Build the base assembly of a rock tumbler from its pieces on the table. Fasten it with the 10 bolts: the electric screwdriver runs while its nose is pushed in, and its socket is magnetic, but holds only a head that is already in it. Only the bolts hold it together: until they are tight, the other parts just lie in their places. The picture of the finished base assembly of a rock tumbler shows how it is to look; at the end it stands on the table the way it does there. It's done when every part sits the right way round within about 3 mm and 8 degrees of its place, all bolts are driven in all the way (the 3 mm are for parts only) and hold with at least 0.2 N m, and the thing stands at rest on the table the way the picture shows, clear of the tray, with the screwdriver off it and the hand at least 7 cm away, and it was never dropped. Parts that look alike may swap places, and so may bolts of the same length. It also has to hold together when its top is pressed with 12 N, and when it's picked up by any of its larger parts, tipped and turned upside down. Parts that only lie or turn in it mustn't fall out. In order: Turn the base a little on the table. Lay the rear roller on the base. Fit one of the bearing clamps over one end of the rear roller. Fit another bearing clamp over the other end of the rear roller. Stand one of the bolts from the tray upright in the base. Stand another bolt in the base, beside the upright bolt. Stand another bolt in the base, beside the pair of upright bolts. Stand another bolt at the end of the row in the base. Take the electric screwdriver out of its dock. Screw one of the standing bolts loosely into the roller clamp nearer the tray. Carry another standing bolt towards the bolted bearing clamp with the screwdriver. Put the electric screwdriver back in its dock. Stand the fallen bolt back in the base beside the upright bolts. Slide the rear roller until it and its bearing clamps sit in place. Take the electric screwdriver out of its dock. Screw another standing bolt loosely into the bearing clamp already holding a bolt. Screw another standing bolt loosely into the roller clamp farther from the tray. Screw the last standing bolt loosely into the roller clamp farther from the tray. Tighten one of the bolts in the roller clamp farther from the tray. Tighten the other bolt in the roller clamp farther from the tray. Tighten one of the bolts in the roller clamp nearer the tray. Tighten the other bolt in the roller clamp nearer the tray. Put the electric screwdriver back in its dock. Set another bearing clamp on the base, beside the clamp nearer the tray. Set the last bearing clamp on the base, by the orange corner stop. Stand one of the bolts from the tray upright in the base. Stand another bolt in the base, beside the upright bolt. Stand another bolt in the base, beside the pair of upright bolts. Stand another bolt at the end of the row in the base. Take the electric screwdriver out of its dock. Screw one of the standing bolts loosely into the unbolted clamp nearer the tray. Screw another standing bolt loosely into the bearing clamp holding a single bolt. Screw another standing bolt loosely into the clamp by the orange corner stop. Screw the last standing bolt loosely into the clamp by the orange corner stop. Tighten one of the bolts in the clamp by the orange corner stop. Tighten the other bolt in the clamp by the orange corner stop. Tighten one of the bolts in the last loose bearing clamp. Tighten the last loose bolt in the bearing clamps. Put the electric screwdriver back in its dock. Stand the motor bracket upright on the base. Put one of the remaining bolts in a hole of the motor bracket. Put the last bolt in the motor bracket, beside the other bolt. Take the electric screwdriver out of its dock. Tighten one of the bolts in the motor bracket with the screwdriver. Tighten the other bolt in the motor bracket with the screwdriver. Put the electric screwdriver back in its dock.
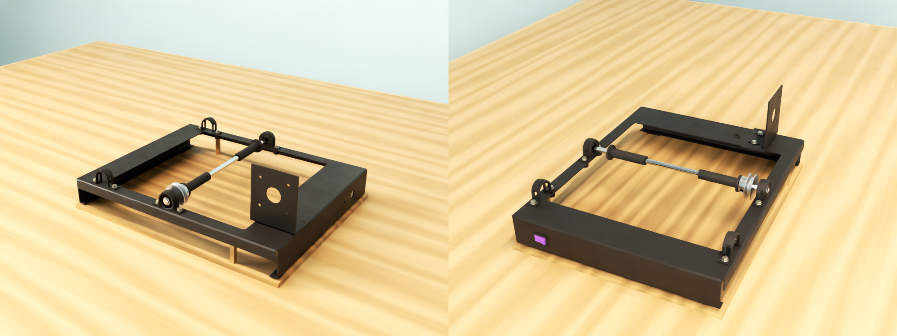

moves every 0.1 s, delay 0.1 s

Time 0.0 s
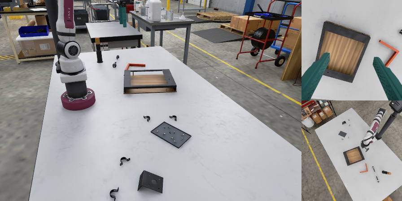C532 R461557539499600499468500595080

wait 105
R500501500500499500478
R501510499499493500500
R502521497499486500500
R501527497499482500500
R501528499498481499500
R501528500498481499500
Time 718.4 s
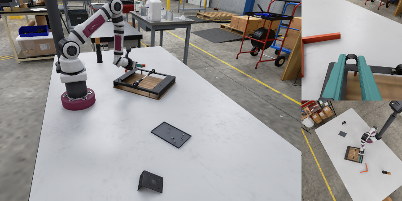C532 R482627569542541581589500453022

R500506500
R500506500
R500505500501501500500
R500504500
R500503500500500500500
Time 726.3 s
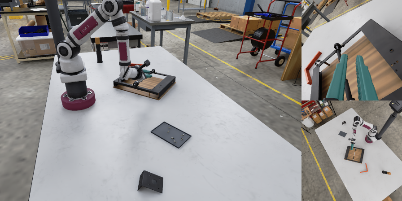C532 R500618512544538581546568443015

R517501450498501509500
R517502450495500508500
R517503450493499507500
R519504449490499507500
R520505448488499508500
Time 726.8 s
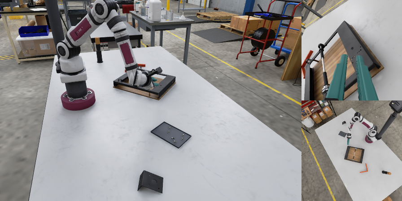C532 R509619485537549579536571439015

R520506448485500508500
R519507448484501508500
R519507450483502508500
R519506453482502508500
R519506455481503508500
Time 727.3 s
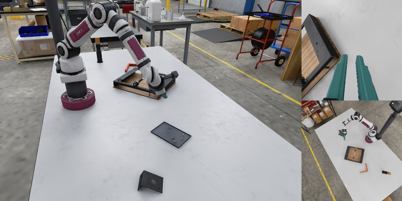C532 R518622459528573562526557422015

R519508457481505507500
R518510457482506506500
R517512456482507506500
R516513455482508506500
R515514457482509505500
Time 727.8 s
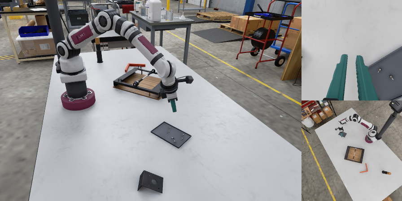C532 R527627435521592534512532406015

R515514459483509504500
R515514461484508502500
R514513465485507501500
R513511470487507501500
R510507480491505500500
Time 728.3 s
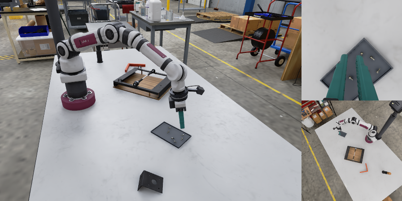C532 R534634415518598505496506400015

R505503492
hold
R501500500499500500500
hold
hold
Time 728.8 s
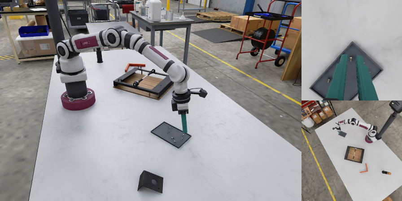C532 R536636411518598499493500400015

hold
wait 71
R500501501502498495500
R500502502503495490500
R499501502502494488500
R499499502500496487500
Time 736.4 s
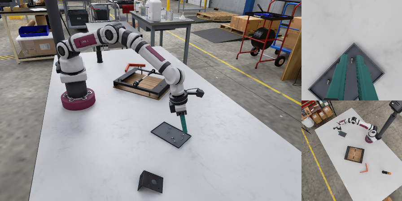C532 R536636412527596502498503400015

R498499500499498488500
R497499498497499490500
R497499498497499494500
hold
R500500500
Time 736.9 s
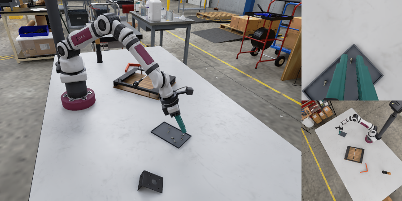C532 R535636411543590500502500400015

hold
hold
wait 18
R500502500500500500497
R501507500
R502510500501501500507
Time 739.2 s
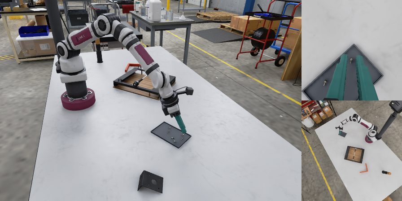C532 R535636412542591501502500400015

R502510500
R501508500500501500500
R501507500
R502506500
R502505499
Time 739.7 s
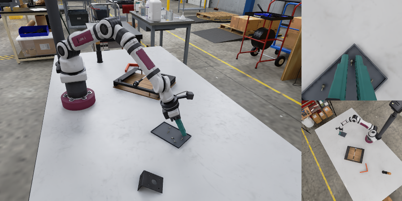C532 R536641412542591501501501400012

R501503499
R500501500
hold
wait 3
R500500500500500500497
hold
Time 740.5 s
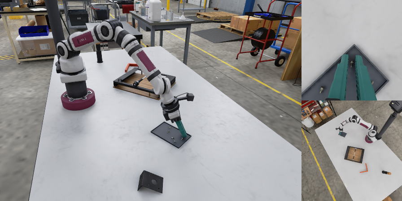C532 R536642412542591501501500400012

hold
R500500500500500500497
hold
hold
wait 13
R499497500500499500500
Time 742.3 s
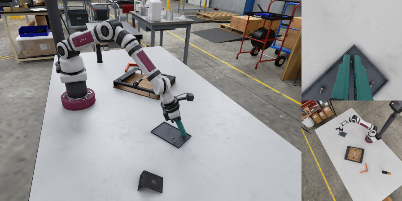C532 R536642412542591501501500400006

R498493500499496501500
R496492501499492502500
R494494503499489502500
R493496503499486503500
R492498502499484503500
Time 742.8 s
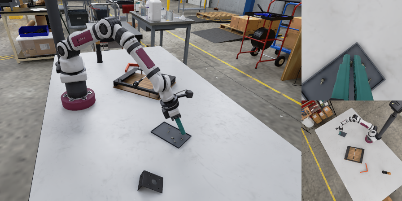C532 R534639412540592504513499401006

R491499502499483503500
R491499502499482503500
R490500502499482503500
R490501502499482502500
R490501503499482502500
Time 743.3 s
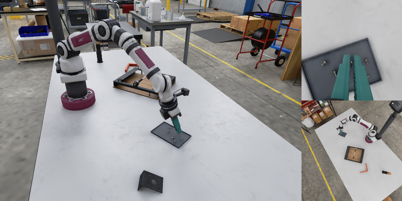C532 R529639413532594514544498410006

R491500503500482502500
R490500503500482502500
R490500503500482502500
R490500502501482501500
R490501502501482501500
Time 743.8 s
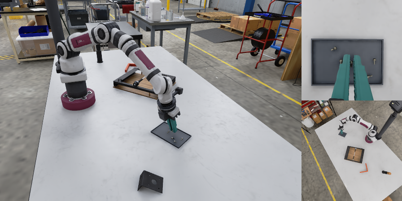C532 R524639415524595522569499428006

R489501502501482501500
R489501502502482500500
R489501502502482500500
R489501503502483500500
R490500504503483500500
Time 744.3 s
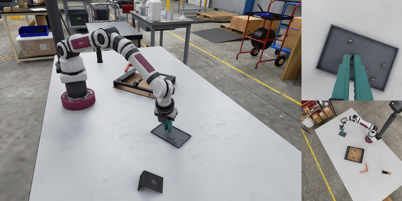C532 R518639416514594532590501457006

R490500504503483500500
R490501503503483499500
R491501502503485499500
R493502501503488499500
R494502501503490499500
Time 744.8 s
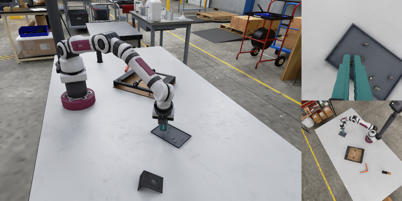C532 R513639417505592539599501485006

R496504501502494499500
R498505500501497500500
R499506500
R500505500
R500503500
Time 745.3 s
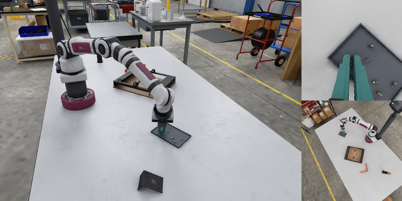C532 R512642417502591542600501494006

hold
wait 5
R500500501
R500500501500499500507
hold
R500500500500500500500
